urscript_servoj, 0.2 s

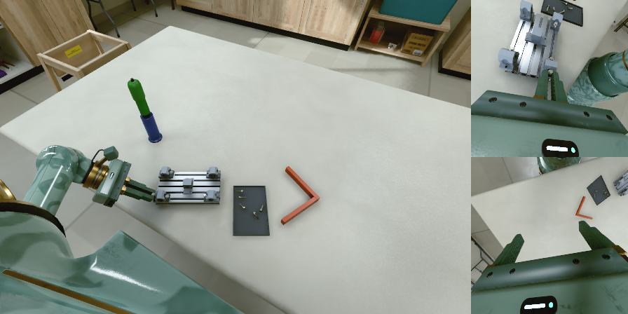R joints 134 45 -91 113 -101 128 -154, 368 -183 467, 1 0 -100, 0 100 0, 110. L joints -18 22 39 100 121 -115 132, 277 393 45, 35 -69 -64, -87 -49 6, 8. Torso joints 336. Base. Camera 131 37 605, 53 31 -79, 50 -87 0
servoj([2.3317, 0.7806, -1.5847, 1.9734, -1.7679, 2.2265, -2.6804]) # right
rq_move(0) # right
servoj([-0.3213, 0.3900, 0.6826, 1.7520, 2.1105, -2.0015, 2.3016]) # left
rq_move(236) # left
set_torso([0.336])
set_base([0.000, 0.000, 0.0000])

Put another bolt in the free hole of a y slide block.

servoj([2.3328, 0.7808, -1.5847, 1.9735, -1.7679, 2.2274, -2.6808]) # right
servoj([-0.3192, 0.3853, 0.6795, 1.7548, 2.0973, -1.9984, 2.3018]) # left
rq_move(255) # left
set_base([0.000, 0.000, -0.0001])
